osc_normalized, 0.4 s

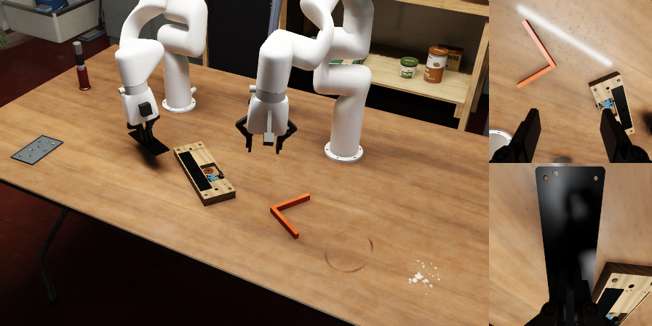R 390 -224 90, 2 15 -99, -89 46 5, 7. L 468 236 241, 1 -9 -100, 48 -87 8, 66. Camera 1548 772 1049, -71 -39 -58, -48 88 0

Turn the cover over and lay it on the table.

[-0.054, -0.129, -0.255, -0.192, 0.010, -0.064, 0.99, 0.017, 0.119, -0.059, 0.099, -0.002, -0.066, -0.49]
